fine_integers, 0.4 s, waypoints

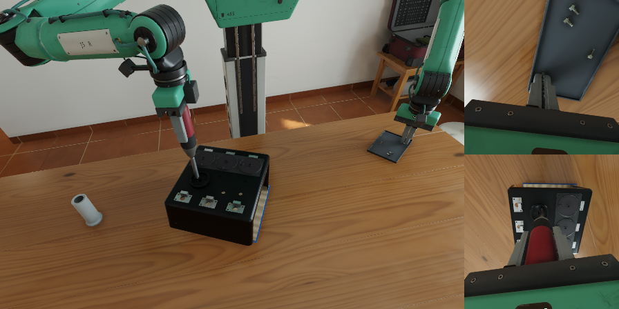R 493 -250 290, 0 0 -100, -97 26 0, 36. L 372 475 15, 0 0 -100, -78 -63 0, 2. Camera 963 -194 624, -74 7 -67, 16 98 -8
49285,-25028,29033,-19059,24899,10,3616,37237,47457,1500,-28360,13483,-6,163

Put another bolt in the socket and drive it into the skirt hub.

49235,-25106,28521,-19097,24936,-47,37,37242,47461,1410,-28349,13480,22,0
